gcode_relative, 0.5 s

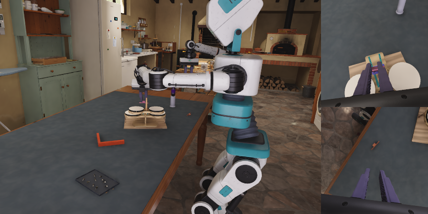R 378 -428 998, 0 0 -100, 90 43 0, 27. L 587 -104 911, 17 -56 -81, -96 -29 0, 17. Base. Camera 24 1240 1311, 30 -91 -29, -94 -33 4

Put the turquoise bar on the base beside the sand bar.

T2 G91 G1 X4.7 Y-27.4 Z-35.5 A-3.1 B-0.5 C7.0 S0.1
